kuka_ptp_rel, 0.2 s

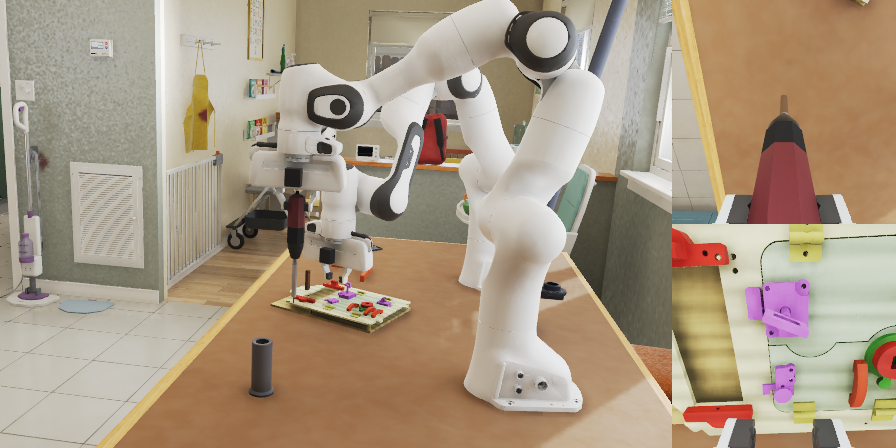R joints 32 22 10 130 -7 29 -16, 455 3 91, 0 0 -100, -89 45 0, 33. L joints -16 -19 23 138 9 60 -88, 500 291 328, 1 0 -100, -100 0 -1, 34. Camera 208 1623 590, 15 -96 -22, -99 -16 4

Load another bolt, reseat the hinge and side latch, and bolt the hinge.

R: PTP_REL {A1 0.07, A2 1.04, A3 -0.26, A4 -0.20, A5 -0.34, A6 -0.83, A7 0.12}
L: GRIP(0.0)
